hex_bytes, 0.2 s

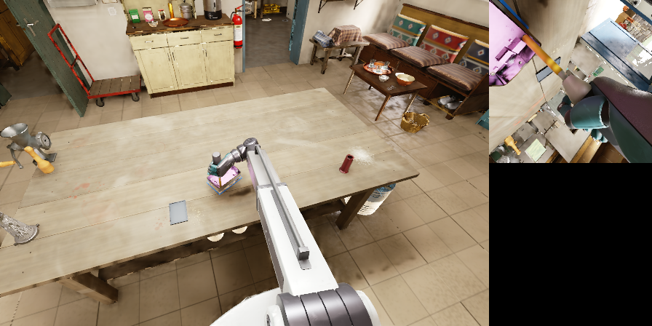R -176 743 661, -97 12 20, -16 27 -95, 0, tips 37 65 102, 19 31 75, 5 29 74, -8 25 71, -21 27 71. Base. Camera 904, 0 73 68, 100 0 0

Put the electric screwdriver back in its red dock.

7D47FA7FE7EF7F9810FFF800800800800800800800800800800800800800800800800800800
